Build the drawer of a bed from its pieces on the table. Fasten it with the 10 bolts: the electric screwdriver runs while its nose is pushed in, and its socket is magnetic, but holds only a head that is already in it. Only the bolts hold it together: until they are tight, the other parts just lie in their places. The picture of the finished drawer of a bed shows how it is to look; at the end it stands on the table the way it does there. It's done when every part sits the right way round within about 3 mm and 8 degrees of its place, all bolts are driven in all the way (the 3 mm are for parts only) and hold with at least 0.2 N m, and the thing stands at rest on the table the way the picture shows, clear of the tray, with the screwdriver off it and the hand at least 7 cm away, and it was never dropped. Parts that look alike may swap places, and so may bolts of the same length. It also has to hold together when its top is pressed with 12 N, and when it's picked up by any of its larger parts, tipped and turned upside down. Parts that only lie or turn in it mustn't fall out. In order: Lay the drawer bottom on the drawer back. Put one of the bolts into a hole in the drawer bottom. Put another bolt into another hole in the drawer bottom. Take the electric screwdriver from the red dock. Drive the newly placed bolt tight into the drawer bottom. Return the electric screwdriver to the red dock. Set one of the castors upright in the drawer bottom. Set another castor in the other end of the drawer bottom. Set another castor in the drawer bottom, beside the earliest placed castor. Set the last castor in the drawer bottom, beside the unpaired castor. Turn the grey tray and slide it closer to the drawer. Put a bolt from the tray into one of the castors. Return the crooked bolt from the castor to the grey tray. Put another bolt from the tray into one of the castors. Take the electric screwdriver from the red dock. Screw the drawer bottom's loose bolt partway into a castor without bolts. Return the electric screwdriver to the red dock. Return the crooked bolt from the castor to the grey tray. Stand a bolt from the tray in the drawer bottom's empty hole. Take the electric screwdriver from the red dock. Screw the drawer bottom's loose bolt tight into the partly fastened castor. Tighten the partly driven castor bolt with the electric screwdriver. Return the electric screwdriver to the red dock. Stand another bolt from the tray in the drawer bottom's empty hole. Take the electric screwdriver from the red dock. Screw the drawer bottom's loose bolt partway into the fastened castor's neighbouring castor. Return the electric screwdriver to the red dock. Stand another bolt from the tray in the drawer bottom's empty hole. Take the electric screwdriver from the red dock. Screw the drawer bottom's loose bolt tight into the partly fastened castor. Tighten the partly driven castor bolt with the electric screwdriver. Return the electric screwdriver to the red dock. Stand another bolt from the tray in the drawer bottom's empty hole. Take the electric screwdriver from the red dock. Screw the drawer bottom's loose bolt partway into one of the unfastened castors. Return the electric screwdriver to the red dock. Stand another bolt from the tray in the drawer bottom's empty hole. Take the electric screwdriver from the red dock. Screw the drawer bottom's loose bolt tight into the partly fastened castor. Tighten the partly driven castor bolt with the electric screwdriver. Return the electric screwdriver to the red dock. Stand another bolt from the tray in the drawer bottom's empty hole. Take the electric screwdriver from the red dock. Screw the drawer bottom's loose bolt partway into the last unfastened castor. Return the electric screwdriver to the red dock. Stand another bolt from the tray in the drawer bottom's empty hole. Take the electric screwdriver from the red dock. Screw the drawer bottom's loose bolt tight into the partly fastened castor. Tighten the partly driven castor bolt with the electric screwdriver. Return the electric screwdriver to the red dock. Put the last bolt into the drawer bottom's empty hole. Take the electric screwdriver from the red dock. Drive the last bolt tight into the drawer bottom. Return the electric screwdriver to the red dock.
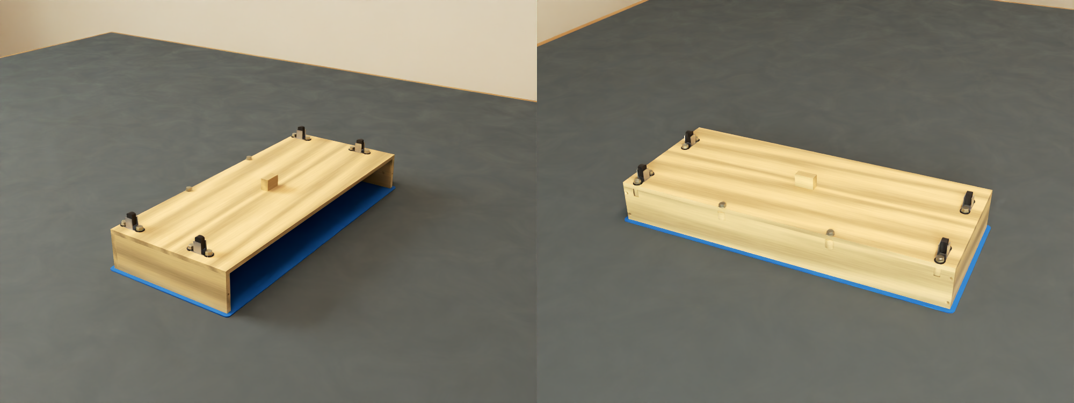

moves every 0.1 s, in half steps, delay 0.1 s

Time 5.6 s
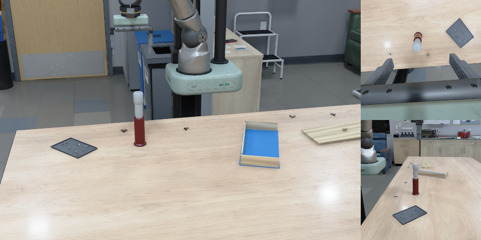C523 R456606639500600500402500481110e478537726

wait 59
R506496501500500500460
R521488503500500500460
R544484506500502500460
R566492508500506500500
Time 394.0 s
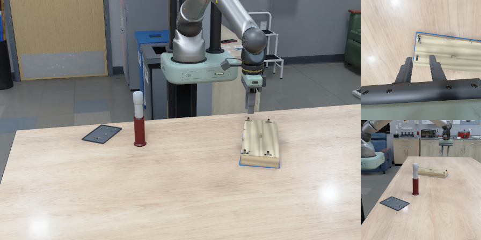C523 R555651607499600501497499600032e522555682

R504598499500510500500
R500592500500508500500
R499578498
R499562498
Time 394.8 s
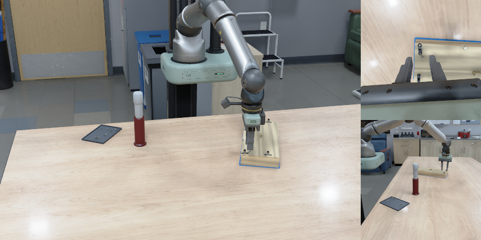C523 R555678606500600501502499600032e525570675

R500500500500502500500
hold
hold
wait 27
R500500500500496500484
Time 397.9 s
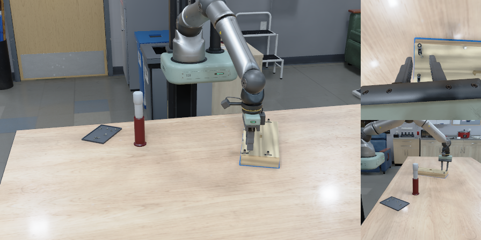C523 R555678606500600501503499600032e526570675

R500502500500490500500
R500502500500482500500
R501504502500476500500e489502496
R503504503500474500500
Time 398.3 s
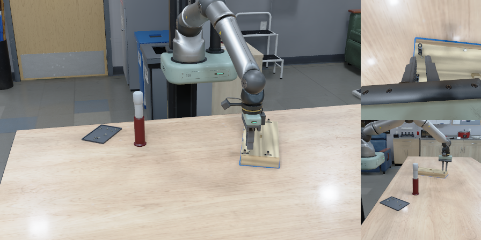C523 R555679606500600501496499600016e525570675

R503504503500472500500
R501504504500474500500
R501504504500476500500
R501502502500476500500
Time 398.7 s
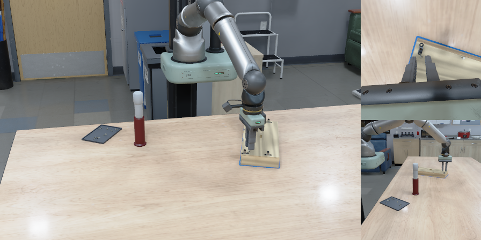C523 R556679607499600500473499596016e523570675

R501502502500478500500
R500502500500482500500
R501502502500484500500
R501502502500484500500
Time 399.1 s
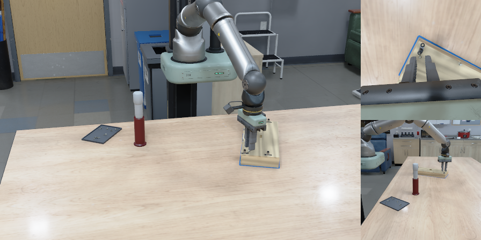C523 R556680607499600500458499591016e522571674

R500502500500486500500
R500506500500492500500
R500512500500496500500
R500514500
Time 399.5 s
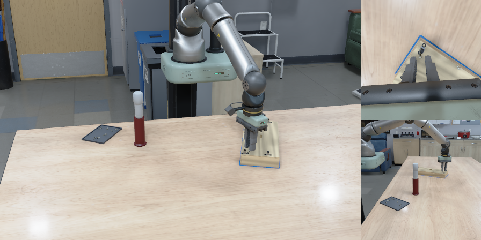C523 R556681608499600500451499587016e522572674

R502512499
R502508499
R500504500
hold
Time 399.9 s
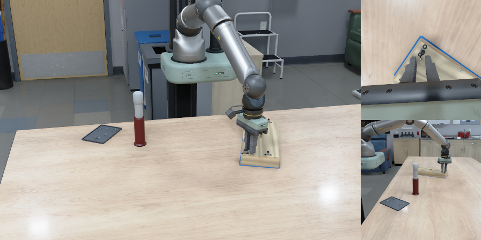C523 R556683607499600500450499587016e522573673

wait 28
R500502500
R500502500500500500494
hold
hold
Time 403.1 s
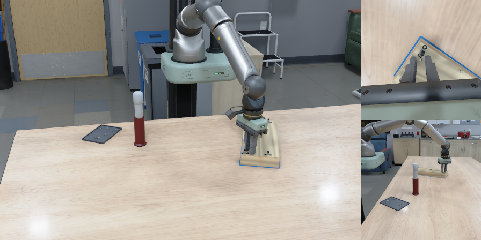C523 R556684607499600500450499587012e522573673

hold
R500500500500500500490
hold
hold
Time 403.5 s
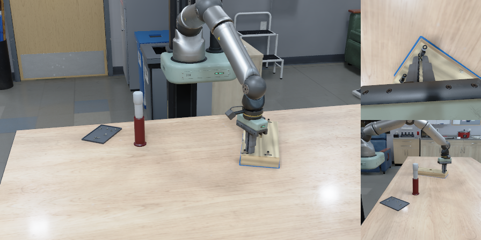C523 R556684607499600500450499587006e522573673

hold
hold
hold
R501502502
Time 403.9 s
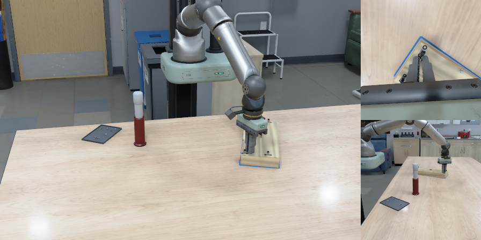C523 R556684607499600500450499587006e522573673

hold
hold
R503500500
R503498500
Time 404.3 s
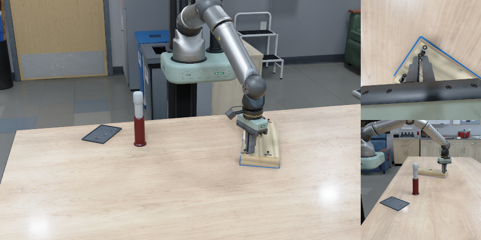C523 R556683608499600500450499587006e523573673

R501498502
R503496500
R503496500
R504498502
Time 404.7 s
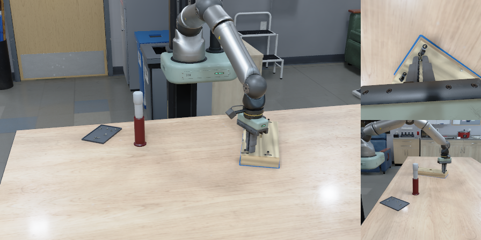C523 R557683608499600500450499587006e523572674

R503496503
R501494502
R503494500
R504494502
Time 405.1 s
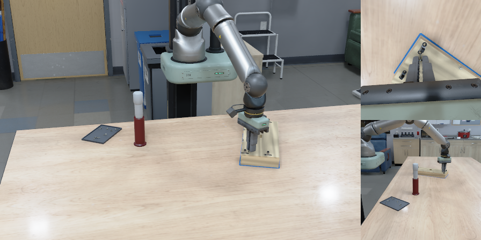C523 R557682608499600500450499587006e523572674

R504492502
R501490502
R501488502
R501488502
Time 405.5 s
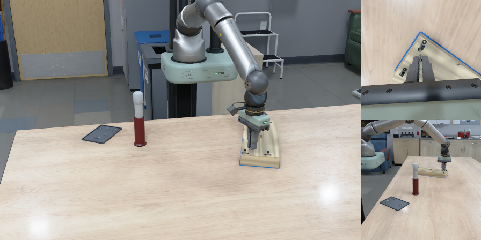C523 R558680608499600500450499587006e523570675

R501492502
R500494500
hold
hold
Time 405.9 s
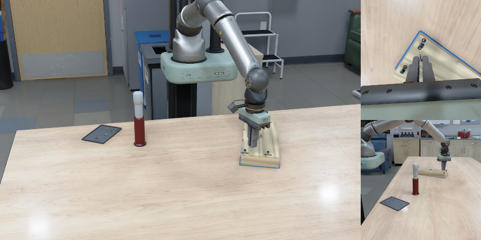C523 R558678609499600500450499587006e523569675

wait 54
R500498500
R501482502e490490503
R503460500500498500500
R502436499500496500500
